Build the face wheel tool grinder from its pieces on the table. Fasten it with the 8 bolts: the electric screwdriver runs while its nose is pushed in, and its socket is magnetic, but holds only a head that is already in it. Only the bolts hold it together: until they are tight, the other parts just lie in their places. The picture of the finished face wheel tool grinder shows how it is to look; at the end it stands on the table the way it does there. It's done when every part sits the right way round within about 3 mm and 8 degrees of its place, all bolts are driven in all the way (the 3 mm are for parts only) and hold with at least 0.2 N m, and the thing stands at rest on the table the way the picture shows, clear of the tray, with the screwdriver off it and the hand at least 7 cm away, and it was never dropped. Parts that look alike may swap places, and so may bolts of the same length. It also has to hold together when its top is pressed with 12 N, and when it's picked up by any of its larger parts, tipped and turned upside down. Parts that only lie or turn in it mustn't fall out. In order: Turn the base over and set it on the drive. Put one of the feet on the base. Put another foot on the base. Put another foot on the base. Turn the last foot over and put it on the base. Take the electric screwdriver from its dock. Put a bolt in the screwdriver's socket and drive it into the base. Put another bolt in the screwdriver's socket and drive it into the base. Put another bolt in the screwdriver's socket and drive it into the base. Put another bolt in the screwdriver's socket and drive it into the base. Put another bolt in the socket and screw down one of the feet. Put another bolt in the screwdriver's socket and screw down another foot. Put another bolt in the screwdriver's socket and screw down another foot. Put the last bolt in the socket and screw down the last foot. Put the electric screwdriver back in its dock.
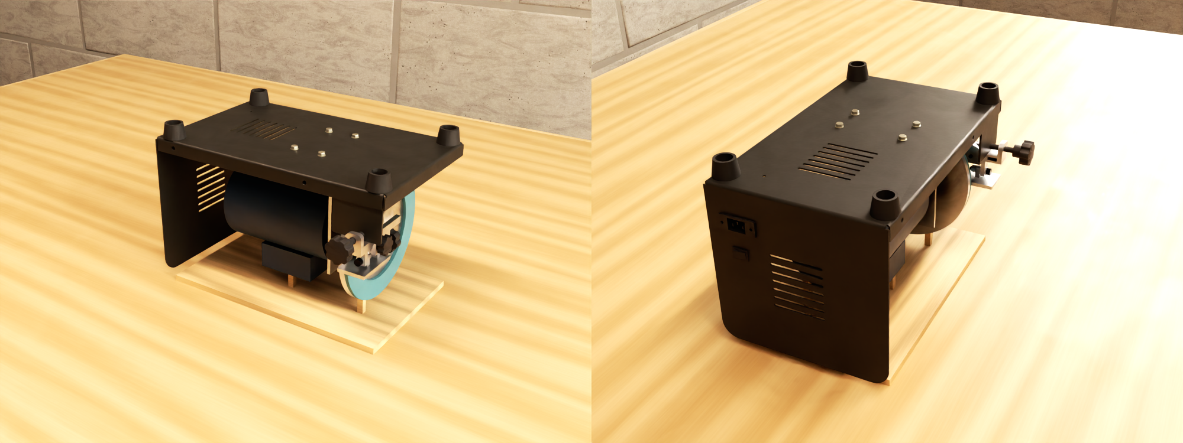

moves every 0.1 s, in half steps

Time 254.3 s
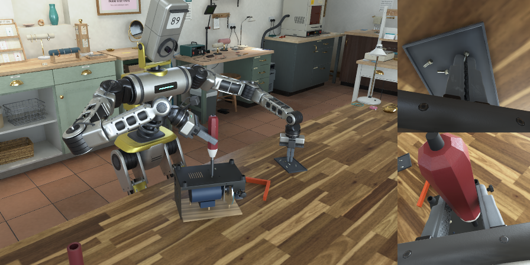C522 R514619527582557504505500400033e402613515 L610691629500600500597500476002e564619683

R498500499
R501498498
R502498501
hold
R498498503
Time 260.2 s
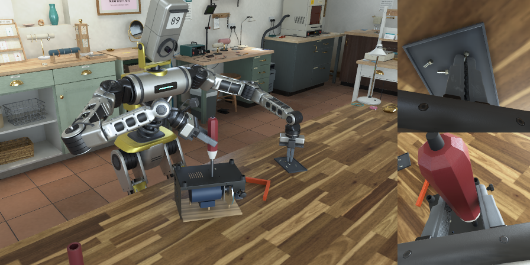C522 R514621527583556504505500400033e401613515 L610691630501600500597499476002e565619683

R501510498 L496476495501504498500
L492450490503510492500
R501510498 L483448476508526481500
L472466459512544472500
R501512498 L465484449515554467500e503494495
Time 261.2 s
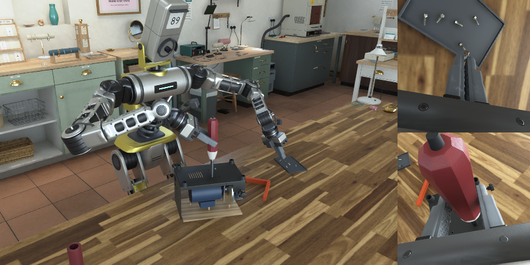C522 R514621527583556504505500400033e401614515 L596678611549587500551472419002e565618681

R501512498 L452478438511552459500
L451474437509552458500
L448472438508550457500
L448470435509550455500
L444468433507550454500
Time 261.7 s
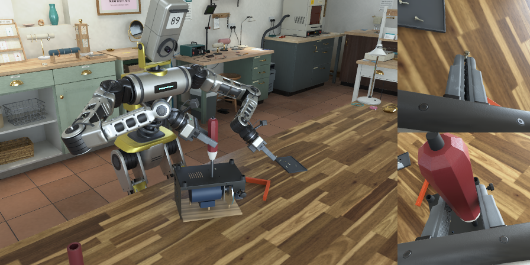C522 R514622527582556504505500400033e401614515 L582671594574563477496471404002e565623674

L443466432504548455500
L439464429501548452500e498516460
L435462429499548451500
L428458429496548453500
L421456431494548455500
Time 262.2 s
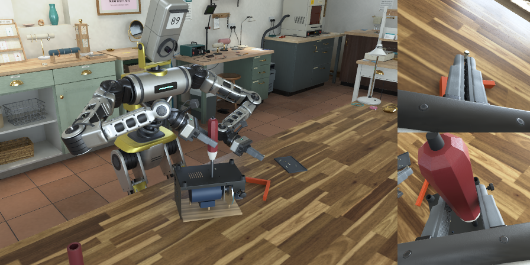C522 R514622527582556504505500400033e402614515 L565661576577529443445485418002e564628663

L431456431495544461500
L450460432497536466500e503492463
L482470444497522479500
L507484461498510492500
L514494480
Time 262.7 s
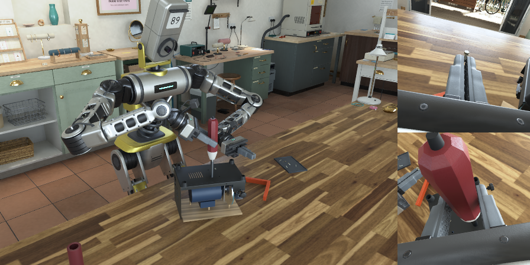C522 R514622527582556504505500400033e401614515 L555652561564509424423500436002e565627656

hold
L501500498
hold
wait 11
R501502498
R501478498
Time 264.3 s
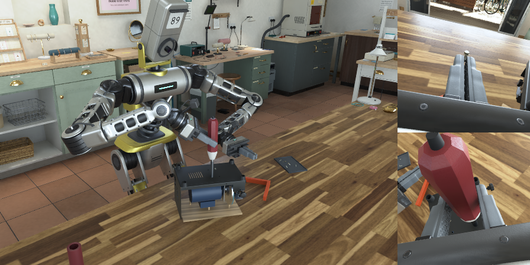C522 R514621527582556504505500400033e401613515 L556652560564509423423499436002e565627655

R509454501497496501500
R536442518497482498500
R567452536497470498500
R591466548496462499500
R596472551494460498500
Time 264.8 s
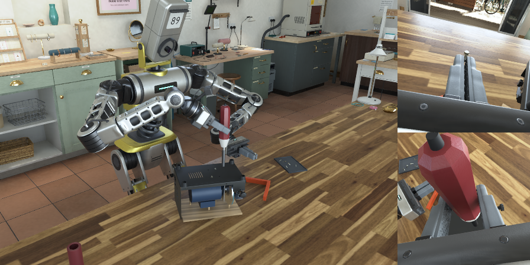C522 R527611533580557518524497403033e419610514 L556652560564510424423500436002e565627655

R594476557495464497500
R591480558497470498500
R586482561498480499500
R580486567501494498500
R569494569504512501500
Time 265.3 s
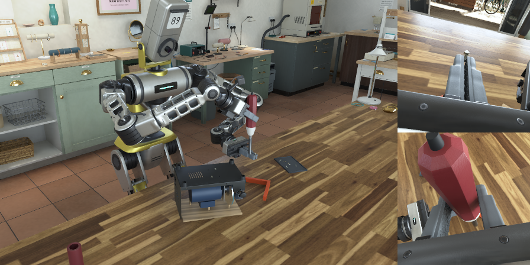C522 R551606549574557535545495411033e446606520 L556652560564510424423499436002e565627655

R555504564507522500500
R533514544507520500500
R514522522
R502516504
R499504502500502500500
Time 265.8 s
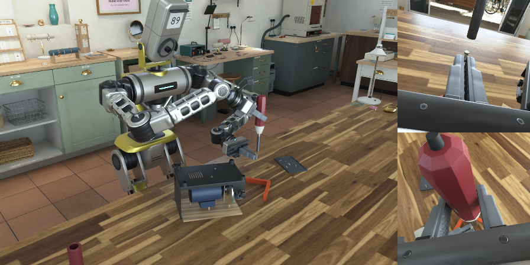C522 R560610559577557528535499406033e453606524 L556652560564510423423499436002e565627655

hold
hold
R500498500501500498500
hold
R498498499
